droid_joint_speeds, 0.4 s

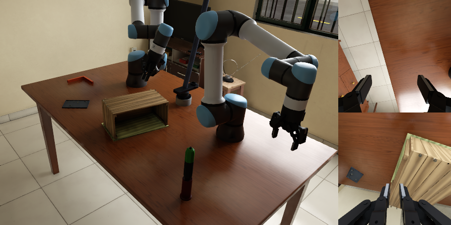R joints 55 -6 116 114 112 49, 282 -34 1002, 35 -16 -92, -4 98 -19, 18. L joints -78 -10 112 102 90 -90, 275 794 1021, -1 -1 -100, -21 -98 1, 84. Camera 1223 1163 1638, -60 -63 -49, -74 67 4

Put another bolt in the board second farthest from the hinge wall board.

[-0.59, -0.13, -0.02, -0.33, -0.09, -1.23, 0.74, 0.00, 0.00, 0.00, 0.00, 0.00, 0.00, 0.02]
